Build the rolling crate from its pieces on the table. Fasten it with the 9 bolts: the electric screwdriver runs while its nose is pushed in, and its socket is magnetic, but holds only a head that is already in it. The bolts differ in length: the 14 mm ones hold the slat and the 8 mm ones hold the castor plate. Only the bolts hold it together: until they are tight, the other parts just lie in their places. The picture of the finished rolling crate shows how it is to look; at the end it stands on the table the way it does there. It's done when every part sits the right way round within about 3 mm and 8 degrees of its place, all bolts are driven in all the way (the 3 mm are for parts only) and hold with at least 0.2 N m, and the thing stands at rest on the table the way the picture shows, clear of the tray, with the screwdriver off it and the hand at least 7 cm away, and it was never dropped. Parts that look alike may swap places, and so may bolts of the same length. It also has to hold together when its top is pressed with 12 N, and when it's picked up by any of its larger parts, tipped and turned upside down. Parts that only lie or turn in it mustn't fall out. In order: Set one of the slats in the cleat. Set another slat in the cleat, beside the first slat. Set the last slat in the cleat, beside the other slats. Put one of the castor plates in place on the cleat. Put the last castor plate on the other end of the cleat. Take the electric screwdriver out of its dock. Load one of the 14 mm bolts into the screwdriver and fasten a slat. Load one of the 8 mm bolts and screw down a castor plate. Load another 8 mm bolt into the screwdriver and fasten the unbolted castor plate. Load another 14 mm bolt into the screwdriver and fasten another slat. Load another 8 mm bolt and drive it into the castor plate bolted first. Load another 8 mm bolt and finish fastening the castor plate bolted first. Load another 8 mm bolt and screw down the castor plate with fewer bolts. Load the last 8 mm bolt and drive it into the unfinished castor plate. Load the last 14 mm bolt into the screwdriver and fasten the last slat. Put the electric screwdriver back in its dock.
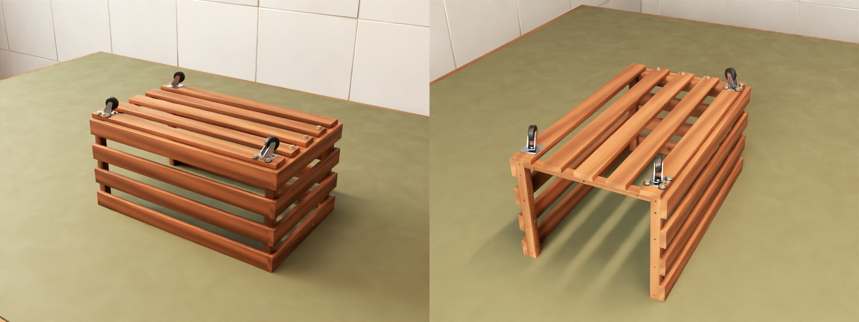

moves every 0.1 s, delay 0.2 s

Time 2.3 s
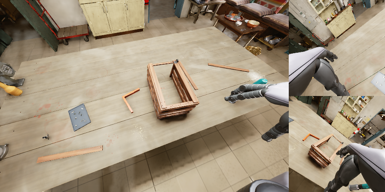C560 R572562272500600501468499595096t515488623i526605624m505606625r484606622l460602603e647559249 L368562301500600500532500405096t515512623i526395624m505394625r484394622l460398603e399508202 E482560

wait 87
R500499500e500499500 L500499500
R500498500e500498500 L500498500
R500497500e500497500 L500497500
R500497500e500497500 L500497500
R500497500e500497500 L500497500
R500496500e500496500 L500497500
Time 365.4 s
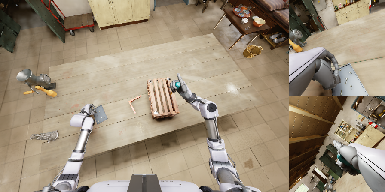C569 R531618308401487493496480598000t564597579i521537577m505533571r489533568l472544574e594643207 L394705298524597511552497415000t515460608i521448609m505456568r488459560l473461555e406643192 E500569

R484497488508488501500 L543475512499512489500
R483498488509487501500r500501495 L544474513499512489500
R482498487509487500500m500502493 L545474512500513488500
R482499486509487500500 L544475513500513488500
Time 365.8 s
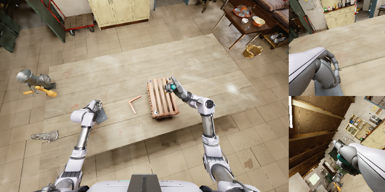C569 R524617302404486475480469593000t564597579i521537577m505533571r489533568l472544574e588645212 L412695303538592505537489408000t515460608i521448609m505456568r488459560l473461555e408645195 E500569

R482500486509487500500 L543476513499513488500
R483501487509488500500 L543477513499513489500
R482501487509488501500r500501495 L545477513500513488500i500503498
R483502487509488501500 L544480513500513488500
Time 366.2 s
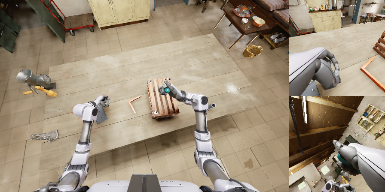C569 R516617295411490455463457583000t564597579i521537576m505533571r489532568l472544574e579648217 L432684307553585496517484403000t515460608i521448609m505456568r488459560l473461555e413647202 E500569

R483502486509487500500 L544481513500513489500
R482502487509487500500i500500493 L546481514499513488500
R482502487509488500500 L547482514499513488500
R482503487510488500500 L547483514500513489500
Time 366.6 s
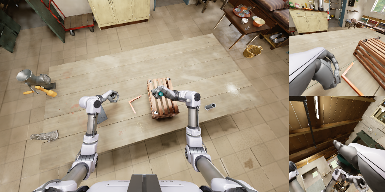C569 R509618289421495439450447569000t564597579i521537576m505533571r489532568l472544574e568650222 L451675312564575484495483402000t515460608i521448609m505456568r488459560l473461555e423650214 E500569

R483503488510488500500m500502493r500501495 L549484514500513489500
R485503489508489500500l500500497 L548485514500513489500
R487503490507491501500 L546484512500512489500
R491502492505494500500r500501495 L539485508500510491500
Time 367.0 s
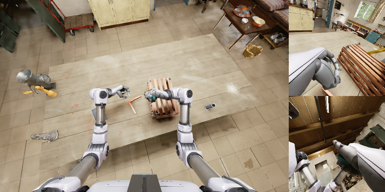C569 R501620282433502426440438552000t565597579i521536576m505533570r489532568l472544574e556650227 L473668317571563470473485405000t515460608i521448609m505456568r488459560l473461555e436650227 E500569

R495501495503496500500l500500497 L530486503500508493500
R498500498502498500500 L521487499500505495500
Rr500502495 L512488496
R500499500 L506491495
